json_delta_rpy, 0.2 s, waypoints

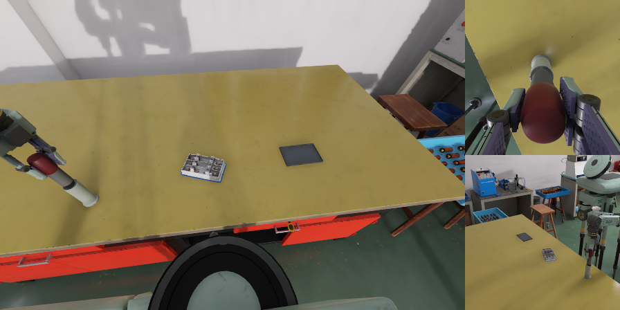R 556 433 195, 1 1 -100, 95 -30 1, 36. Base. Camera 232 -9 573, 63 -7 -77, -11 -99 0

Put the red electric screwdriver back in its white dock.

{"arm": {"position": {"x": 5.0, "y": 2.7, "z": -0.5}, "rotation": {"roll": 0.5, "pitch": -0.2, "yaw": -0.1}, "grip": 0.00}, "base": {"forward": 0.0, "left": -0.4, "turn_left": 0.0}}
